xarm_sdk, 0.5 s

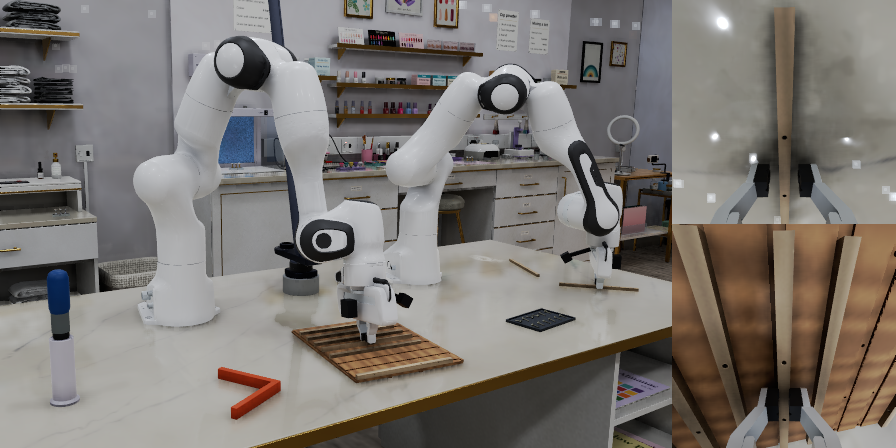R 460 -107 28, 16 -3 -99, 98 -13 17, 8. L 403 741 18, 0 0 -100, -67 74 0, 24. Camera 1574 -923 509, -82 54 -17, 55 84 1
right.set_servo_cartesian([460.3, -106.9, 28.4, 170.5, 0.6, 82.6])
right.set_gripper_position(85)
left.set_servo_cartesian([403.2, 741.4, 18.0, 180.0, -0.2, -137.8])
left.set_gripper_position(255)

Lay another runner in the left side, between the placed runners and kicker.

right.set_servo_cartesian([458.0, -107.4, 25.4, 172.7, 0.7, 82.6])
right.set_gripper_position(3)
left.set_servo_cartesian([403.2, 741.5, 16.8, 180.0, -0.1, -137.7])
left.set_gripper_position(0)
